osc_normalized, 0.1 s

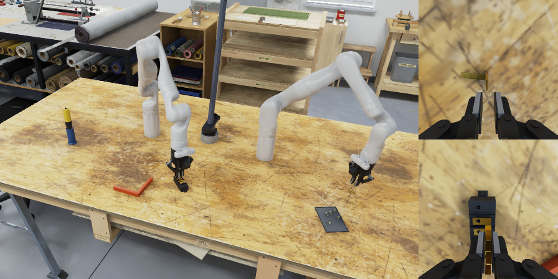R 454 4 83, 0 0 -100, 70 -71 0, 7. L 190 780 55, -10 -13 -99, -61 -78 17, 13. Camera 1671 512 1078, -81 -25 -53, -31 95 3

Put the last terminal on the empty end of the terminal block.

[0.001, 0.000, -0.008, -0.031, -0.016, -0.001, 1.00, 0.004, -0.004, -0.032, 0.000, 0.000, 0.000, 0.70]
